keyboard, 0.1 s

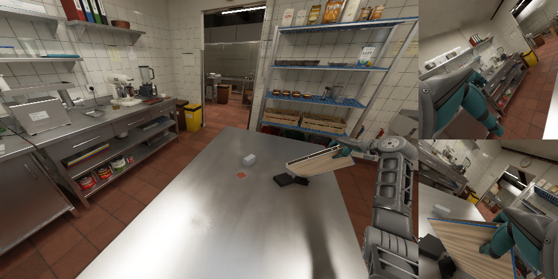R 629 421 585, -3 92 40, -24 -39 89, 18, tips 17 24 124, 20 58 125, 4 55 124, -12 52 119. L -460 257 24, -21 87 45, 35 50 -79, 96, tips 15 12 123, 22 -106 124, 4 -106 125, -12 -107 122. Base. Head -46 30. Camera 1469, 0 50 86, 100 0 0

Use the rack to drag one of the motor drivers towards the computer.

R> f1 s7 q1 x15 L> x1
